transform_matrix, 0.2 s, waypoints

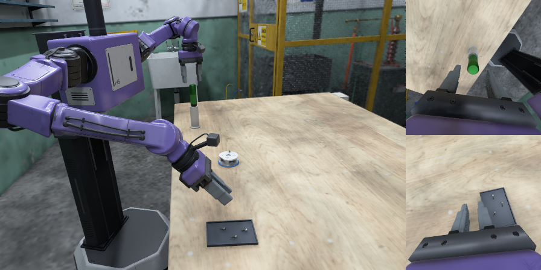R 579 -397 65, 65 12 -75, 20 -98 3, 23. L 334 213 227, 0 0 -100, -80 -60 0, 58. Camera 683 -969 469, -24 89 -38, 97 24 -5
right matrix: 0.729 0.204 0.653 0.579 0.170 -0.979 0.116 -0.397 0.662 0.027 -0.749 0.065; gripper: 0.023
left matrix: 0.597 -0.802 0.000 0.334 -0.802 -0.597 -0.003 0.213 0.003 0.002 -1.000 0.227; gripper: 0.058

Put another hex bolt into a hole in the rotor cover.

right matrix: 0.922 -0.021 0.386 0.589 -0.025 -1.000 0.004 -0.439 0.386 -0.014 -0.922 0.053
left matrix: 0.597 -0.802 -0.001 0.334 -0.802 -0.597 -0.004 0.213 0.003 0.003 -1.000 0.227
